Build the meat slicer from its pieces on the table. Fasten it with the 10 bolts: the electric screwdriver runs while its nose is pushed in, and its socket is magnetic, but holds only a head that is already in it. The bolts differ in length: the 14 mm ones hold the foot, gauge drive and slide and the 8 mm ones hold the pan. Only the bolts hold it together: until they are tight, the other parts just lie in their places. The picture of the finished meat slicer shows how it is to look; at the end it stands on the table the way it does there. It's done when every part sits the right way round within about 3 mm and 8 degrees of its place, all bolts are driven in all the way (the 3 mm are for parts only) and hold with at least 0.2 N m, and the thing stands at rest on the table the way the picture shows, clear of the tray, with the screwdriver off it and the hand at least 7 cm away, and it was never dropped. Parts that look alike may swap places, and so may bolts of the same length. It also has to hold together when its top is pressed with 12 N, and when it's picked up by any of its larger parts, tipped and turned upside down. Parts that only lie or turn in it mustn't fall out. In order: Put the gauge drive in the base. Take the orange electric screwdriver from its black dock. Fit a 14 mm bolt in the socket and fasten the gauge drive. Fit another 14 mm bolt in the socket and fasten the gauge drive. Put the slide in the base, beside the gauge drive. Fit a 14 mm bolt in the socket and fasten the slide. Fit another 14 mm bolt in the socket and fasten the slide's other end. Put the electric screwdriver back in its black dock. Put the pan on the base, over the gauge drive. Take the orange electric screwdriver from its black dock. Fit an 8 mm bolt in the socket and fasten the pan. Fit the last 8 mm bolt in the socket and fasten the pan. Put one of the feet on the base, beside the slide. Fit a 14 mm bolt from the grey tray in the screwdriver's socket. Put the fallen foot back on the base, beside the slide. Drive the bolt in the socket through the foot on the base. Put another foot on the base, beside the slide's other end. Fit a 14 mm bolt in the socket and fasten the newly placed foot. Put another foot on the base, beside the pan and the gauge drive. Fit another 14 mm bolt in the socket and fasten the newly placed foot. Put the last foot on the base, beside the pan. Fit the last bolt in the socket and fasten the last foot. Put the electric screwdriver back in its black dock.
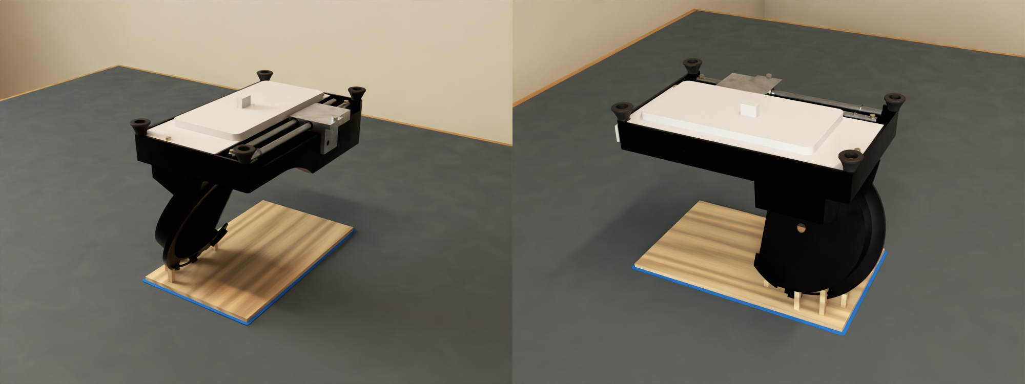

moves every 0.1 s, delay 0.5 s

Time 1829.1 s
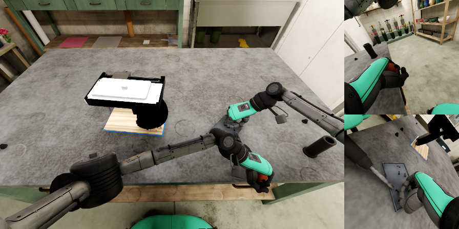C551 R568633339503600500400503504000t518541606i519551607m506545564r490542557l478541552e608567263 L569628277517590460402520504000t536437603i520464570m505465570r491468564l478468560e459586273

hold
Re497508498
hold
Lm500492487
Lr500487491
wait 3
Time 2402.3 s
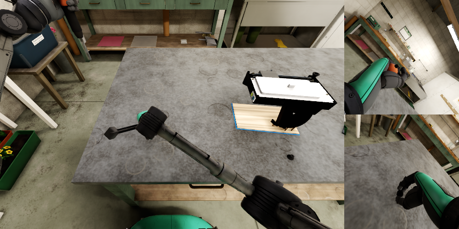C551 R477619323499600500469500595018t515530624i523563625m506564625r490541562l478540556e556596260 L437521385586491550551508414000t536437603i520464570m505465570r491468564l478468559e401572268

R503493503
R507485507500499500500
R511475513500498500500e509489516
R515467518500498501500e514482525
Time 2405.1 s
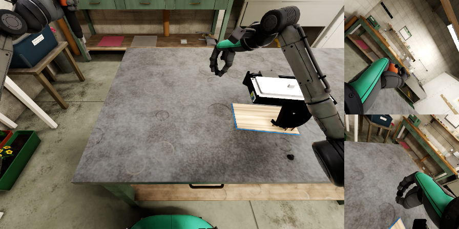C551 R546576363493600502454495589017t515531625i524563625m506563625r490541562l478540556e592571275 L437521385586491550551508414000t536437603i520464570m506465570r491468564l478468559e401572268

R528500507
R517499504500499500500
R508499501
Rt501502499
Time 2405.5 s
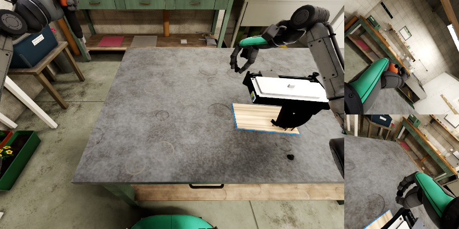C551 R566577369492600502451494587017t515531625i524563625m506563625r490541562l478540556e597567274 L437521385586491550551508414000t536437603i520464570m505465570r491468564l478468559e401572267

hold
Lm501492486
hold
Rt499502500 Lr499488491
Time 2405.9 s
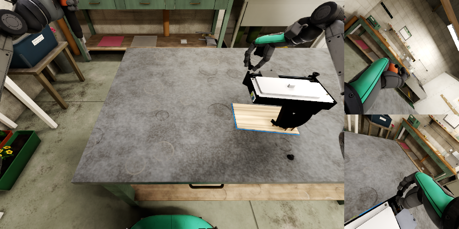C551 R579577373491600502449493586017t515531625i524563625m506563625r490541562l478540556e598563275 L437521385586492550551508414000t536437603i520464570m505465570r491468564l478468559e401572267

hold
hold
Rt500503499
hold
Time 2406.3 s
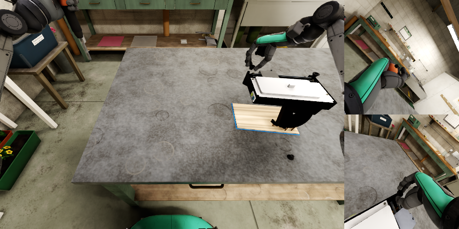C551 R579577373491600502449493586018t516530624i524563625m506563625r490541562l478540556e598563275 L437521385586491550551508414000t536437603i520464570m506465570r491468564l478468559e401572268

hold
hold
Lm500493486
Lr500488491
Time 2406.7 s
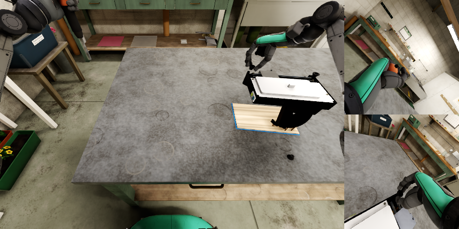C551 R579577373491600502449493586018t515530625i524563625m506563625r490541562l478540556e598563275 L437521385586491550551508414000t536437603i520464570m506465570r490468564l478468559e401572267

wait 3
Lm500492486
hold
hold
Lr501488490
hold
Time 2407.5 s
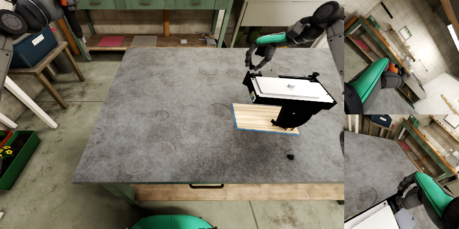C551 R579577373491600502449493586017t515531624i524563625m506563625r490541562l478540556e598563275 L437521385586491550551508414000t536437603i520464570m506466570r491468564l478468559e401572268

Lm500492487
Rt500502500
Lm500491488
hold
R500500500
R499502501501500498500
R498504501501500497500
R499505501501500498500
R499505500
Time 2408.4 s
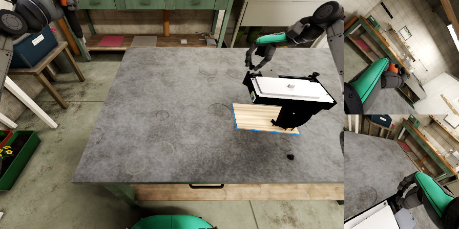C551 R579577373491600502449493586018t515530624i524563625m506563625r490541562l478540556e598563275 L437521385586491550551508414000t536437603i520464570m506466569r491468564l478468559e401572268

Lm499491489
hold
hold
Lr500488491
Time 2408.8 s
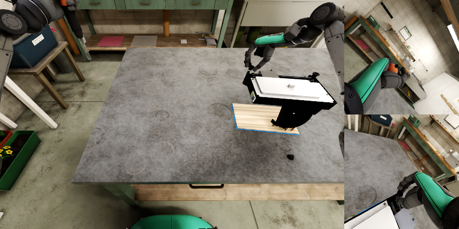C551 R579578373494600503449494586018t515530625i524563625m506563625r490541562l478540556e598564275 L437521385586491550551508414000t536437603i520464570m506466569r491468564l478468559e401572268

hold
hold
Lm500492487
Li501490487
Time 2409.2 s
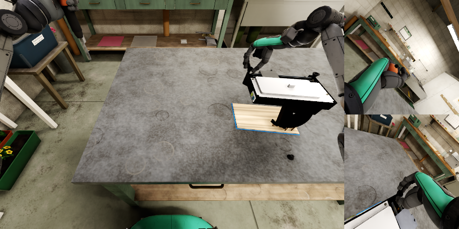C551 R579579373494600504449494586018t515530625i524563625m506563625r490541562l478540556e598564275 L437521385586491550551508414000t536437603i520464570m506465570r491468564l478468559e401572268

hold
Lm501492487
Lr500488490
hold
hold
hold
Lm500492487
hold
hold
hold
hold
Lm500492486
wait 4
Li502490487
Lr499488490
Rt500503499
R500501500500501499500
Lm500491488
R500501499
R500501499
hold
Rt500501500m500499500 Lr500488491
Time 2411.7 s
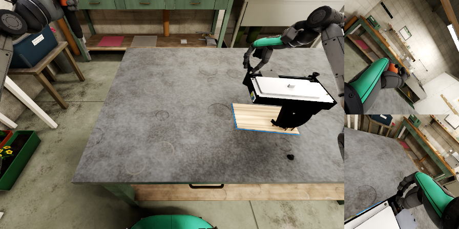C551 R579579373494600504449494586017t515531624i524563625m506563625r490541562l478540556e598564275 L437521385586491550551508414000t536437603i520464570m506466569r490468564l478468559e401572268

Rm500499500
Rt500499500i500501500m500501500 Lm500491489
Rt500499500i500502500m500502500
Rt500498500i500503500m500503500
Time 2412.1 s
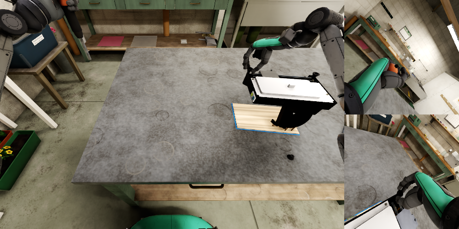C551 R579580373495600504450494586017t515531624i524563625m506563625r490541562l478540556e598565275 L437521385586491550551508414000t536437603i520464570m506466569r490468564l478468560e401572267

Rt500497500i500503500m500503500
Rt500495500i500505500m500504500r500500501l500500501
Rr500500502l500500502 Lr501488490
Rl501499502 Ll500492489
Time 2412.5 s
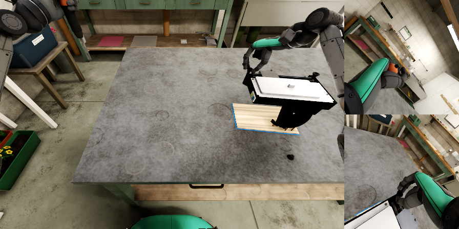C551 R579580373495600504450494586018t515530624i524563625m506564626r490541562l478540556e598565275 L437521385586491550551508414000t536437603i520464570m506466569r490468564l478468560e401572267

Rr500500502l500500501
Rl500500501
R500496499r500499501l500500501
R500491499
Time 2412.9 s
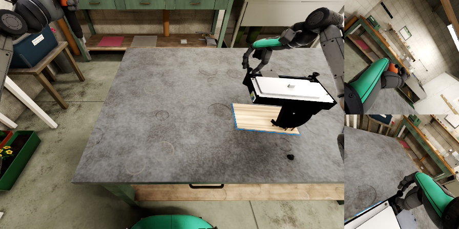C551 R579580373495600504450494586026t515527624i524567625m506568626r490541563l478540556e598565275 L437521385586491550551508414000t536437603i520464570m505465570r490468564l478468560e401572268

R501483499
R502479499
R502479498
R501484498
R501491499 Lm500492487
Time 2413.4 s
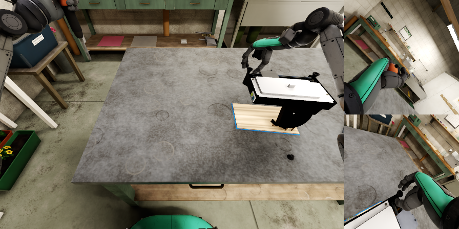C551 R579580373495600504450494586030t515524624i524570625m506569626r490541565l478539559e598564275 L437521385586491550551508414000t536437603i520464570m505465570r491468564l478468559e401572267

hold
Lr500488490
hold
hold
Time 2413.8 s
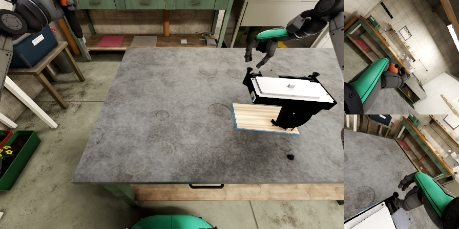C551 R579572373495600504450494586030t515524624i524570625m506569626r490540566l479539559e598561277 L437521385586491550551508414000t536437603i520464570m505465570r491468564l478468559e401572268

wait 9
Ll501492489
hold
hold
hold
hold
Lr499487491
Li501490487
Ll501492490
Lm500492486
hold
hold
Lr500488490l500492490
hold
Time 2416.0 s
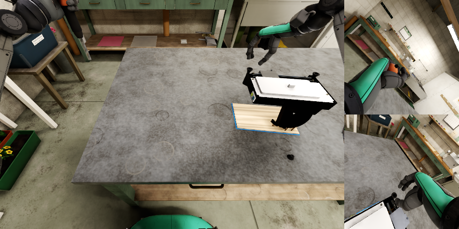C551 R579570373495600504450494586030t515524624i524570625m506569626r490540566l479539559e598560277 L437521385586491550551508414000t536437603i520464570m505465570r491468564l478468559e401572268

Lm500491488
hold
hold
hold
hold
Lm500491489
Li502490487
hold
Lr501488490
hold
hold
hold
hold
Ll500492489
Lm500491489
hold
hold
Lr500488490
Ll501492489
hold
Lm500491489
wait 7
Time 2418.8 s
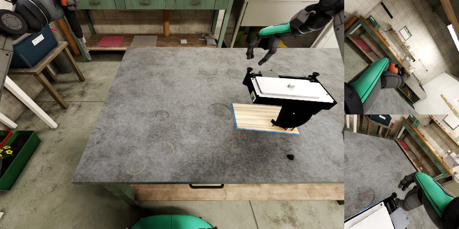C551 R579570373495600504450494586030t515524624i524570625m506569626r490540566l479539559e598560277 L437521385586491550551508414000t536437603i520464570m506465570r491468564l478468559e401572268

hold
hold
hold
hold
Ll500492489
hold
Lm499492488
hold
hold
hold
hold
Lm500492487r499488490
hold
hold
Li501490487
hold
Lm501492488
Lr500488491
hold
hold
hold
hold
hold
Lr501488490
Lm500491489
Ll501492490
hold
hold
hold
Li502490486m499491489
hold
hold
hold
Lr500488490
hold
hold
hold
Lm500491490l500492489
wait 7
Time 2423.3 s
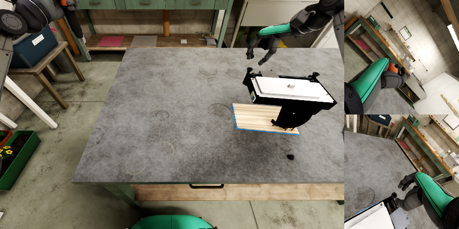C551 R579570373495600504450494586030t515524624i524570625m506569626r490540566l479539559e598560277 L437521385586491550551508414000t536437603i520464570m505465570r491468564l478468559e401572268

Lm501492488
hold
hold
hold
hold
hold
Lm500492488
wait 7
Lr499488490
Lm499491488
hold
hold
hold
Lm500491489
Lr500488490
hold
hold
hold
hold
hold
hold
Lr501488490
hold
Lm500491490
hold
Li501490487
hold
Lm500491489
hold
hold
Li502490487
hold
hold
hold
Ll501492489
hold
hold
B500499500
Lr500487491 B500495500
B500489500
B500482500
B500476500
Lm500492488r500488490 B500470500
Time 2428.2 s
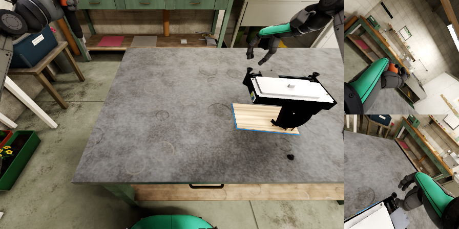C551 R579570373495600504450494586030t515524624i524570625m506569626r490540566l479539559e598560277 L437521385586491550551508414000t536437603i520464570m505465570r491468564l478468559e401572268

B500464499
B500459499
Ll500492490 B499454500
B499449500
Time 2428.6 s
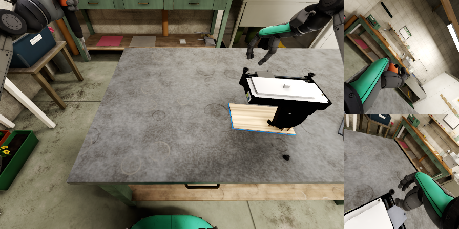C551 R580570373495600504450495586030t515524624i524570625m506569626r490540566l479539559e598560277 L437521385586491550551508414000t536437603i520464570m505465570r491468564l478468559e400572267

B500445499
B500442499
B500440500
Lm500491489 B500437500
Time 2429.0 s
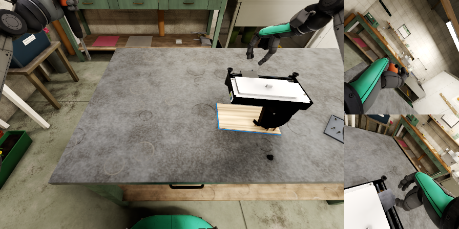C551 R580570373495600504450494586030t515524624i524570625m506569626r490540566l479539559e596560277 L437521385586491550551508414000t536437603i520464570m506466569r491468564l478468559e399572267

B500435499
B499434499
Li501490486 B499434499
B500435499
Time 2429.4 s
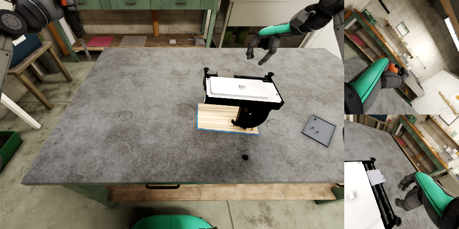C551 R579570373495600504450494586030t515524624i524570625m506569626r490540566l479539559e595560277 L437521385586491550551508414000t536437603i520464570m505466569r491468564l478468560e397572267

B500436500
B500437500
Ll501492489 B500439499
R500499499 Lm500491490 B500442499
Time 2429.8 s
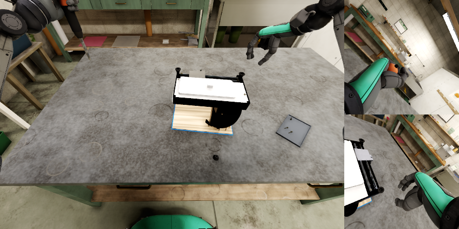C551 R579570373495600504450494586030t515524624i524570625m506569626r490540566l479539559e598560277 L437521385586492550551508414000t536437603i520464570m506466569r491468564l478468560e400572267

B499445500
Li502490486 B499449500
L498499499l500492489 B500454499
B500459499
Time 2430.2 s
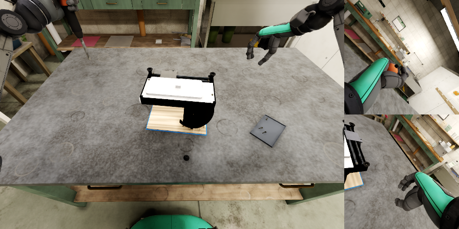C551 R579570373495600504450494586030t515524624i524570625m506569626r490540566l479539559e595560277 L437521385586491550551508414000t536437603i520464570m506466569r491468564l478468560e397572267

B500464500
B500469500
B500475500
B500482500
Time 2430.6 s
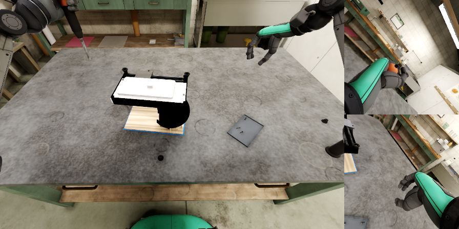C551 R579570373495600504450494586030t515524624i524570625m506569626r490540566l479539559e595560277 L437521385586492550551508414000t536437603i520464570m506466570r491468564l478468560e398572268

B500488500
hold
hold
hold
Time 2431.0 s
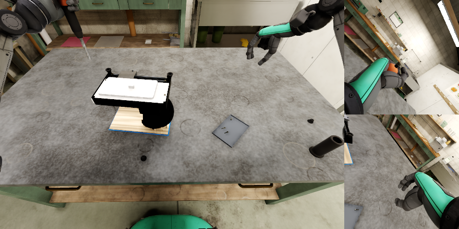C551 R579570373495600504450494586030t515524624i524570625m506569626r490540566l479539559e597560277 L437521385586492550551508414000t536437603i520464570m506466570r491468564l478468560e399572267

hold
Lm500490490r499488490
hold
hold
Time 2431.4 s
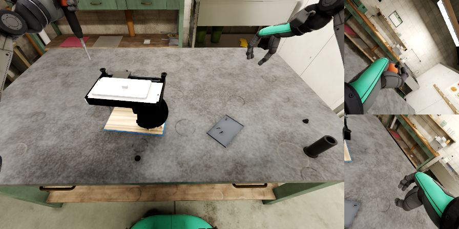C551 R579570373495600504450494586030t515524624i524570625m506569626r490540566l479539559e598560277 L437521385586492550551508414000t536437603i520464570m506466570r491468564l478468560e400572268

hold
Lm500491489r500488490
hold
hold
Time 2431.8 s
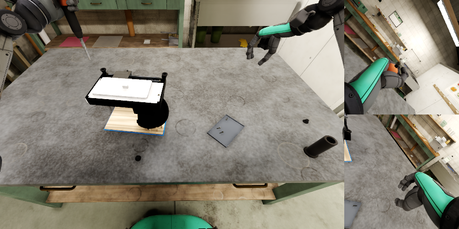C551 R579570373495600504450494586030t515524624i524570625m506569626r490540566l479539559e598560277 L437521385586492550551508414000t536437603i520464570m506465570r490468564l478468560e400572267

hold
Lm500492488
hold
hold
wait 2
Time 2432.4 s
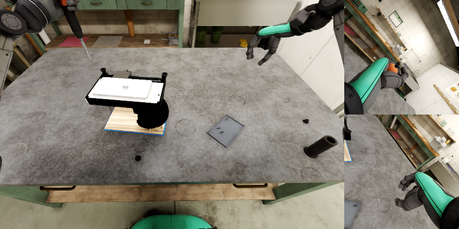C551 R579570373495600504450494586030t515524624i524570625m506569626r490540566l479539559e598560277 L437521385586491550551508414000t536437603i520464570m505465570r490468564l478468559e401572268

Lr501488490
hold
hold
hold
hold
hold
hold
Lr500488490
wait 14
Lm500490490
hold
hold
hold
hold
Lm500491489
Ll501492488
hold
Re503497499
Re511491496
Re516484494 Lm500492488
Re517482493 Ll500492489
Re516481493
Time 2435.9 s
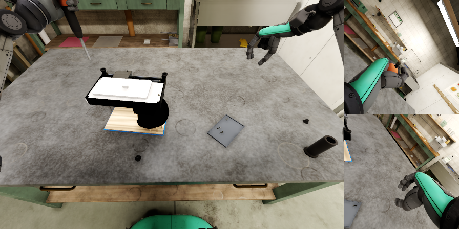C551 R579570373495600504450494586030t515524624i524570625m506569626r490540566l479539559e598560277 L437521385586491550551508414000t536437603i520464570m505465570r491468564l478468559e401572268

R500500499e514481494
Re512480494
Re510480495
Re509481495
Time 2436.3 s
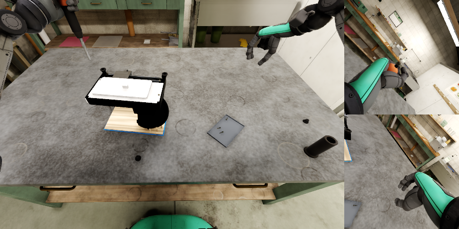C551 R579570373495600504449495586030t515524624i524570625m506569626r490540566l479539559e604555275 L437521385586491550551508414000t536437603i520464570m505465570r491468564l478468559e401572267

Re508482496
Re507482496
Re505483497
hold
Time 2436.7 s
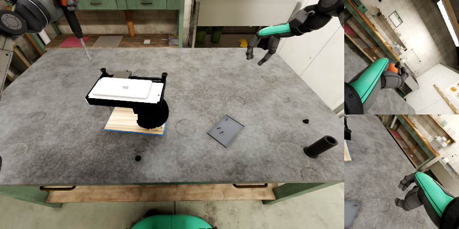C551 R579570373495600503449495586030t515524624i524570625m506569626r490540566l479539559e608548273 L437521385586491550551508414000t536437603i520464570m506466570r491468564l478468559e401572267

hold
Ll501491490
hold
Lr499488490
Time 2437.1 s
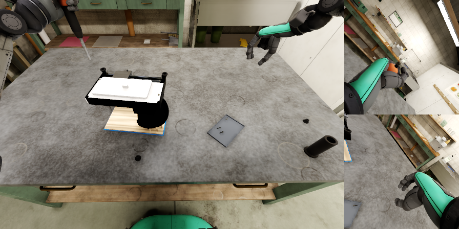C551 R579570373495600504450495586030t515524624i524570625m506569626r490540566l479539559e612540271 L437521385586491550551508414000t536437603i520464570m506466569r491468564l478468559e401572267

hold
hold
Lm500490490
Li501490487
